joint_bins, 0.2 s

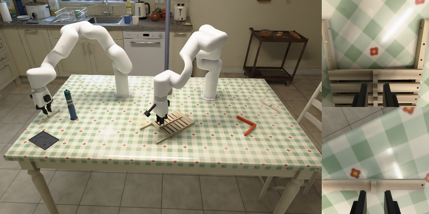R joints -53 25 -3 113 2 42 57, 366 -769 60, 0 0 -100, -92 40 0, 23. L joints 24 25 18 110 -10 47 -2, 471 -26 89, 0 0 -100, -76 -65 0, 20. Camera 1507 12 891, -82 -3 -57, -4 100 1

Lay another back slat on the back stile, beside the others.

129 134 128 128 127 121 127 66 128 128 128 128 128 128 128 57
